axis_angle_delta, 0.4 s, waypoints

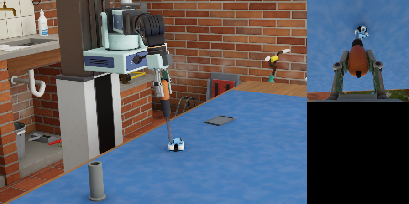R 533 -417 972, 14 1 -99, -1 100 1, 37. Base. Camera 1467 -1854 1379, -55 80 -25, 83 55 -4

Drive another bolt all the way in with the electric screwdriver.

position: 2.7 -0.2 0.2; rotation: 0.10 0.99 0.00 7.6; gripper: 2.0
